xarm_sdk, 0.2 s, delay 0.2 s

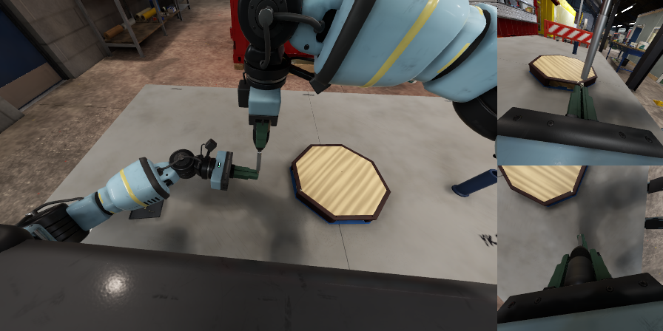R 461 2 278, 1 0 -100, -100 0 -1, 36. L 462 13 112, 1 -99 -15, -100 -1 1, 2. Base. Head 5 54. Camera 189 6 535, 58 5 -81, 9 -100 0
right.set_servo_cartesian([461.2, 1.7, 278.3, -179.4, -0.1, -90.0])
right.set_gripper_position(282)
left.set_servo_cartesian([462.1, 12.5, 112.4, 177.2, -81.6, -86.6])
left.set_gripper_position(14)
base.move(0.0, 0.0, 0.0)
head.move(4.9, 54.1)

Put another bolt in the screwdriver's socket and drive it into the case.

right.set_servo_cartesian([460.1, 1.0, 270.1, -179.4, 0.0, -90.0])
right.set_gripper_position(0)
left.set_servo_cartesian([462.0, 12.5, 112.5, 177.3, -81.6, -86.7])
left.set_gripper_position(0)
base.move(0.0, -0.2, 0.0)
